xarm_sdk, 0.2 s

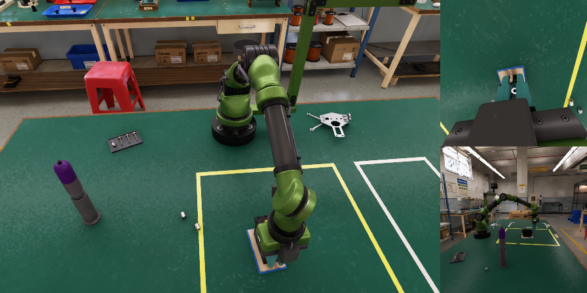R 541 20 85, 0 0 -100, 11 -99 0, 13. Camera 801 -128 683, -73 7 -68, 9 100 0
arm.set_servo_cartesian([540.9, 19.6, 84.6, 179.7, 0.0, 6.1])
arm.set_gripper_position(118)

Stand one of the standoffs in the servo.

arm.set_servo_cartesian([540.9, 19.6, 82.6, 179.7, 0.0, 6.0])
arm.set_gripper_position(244)
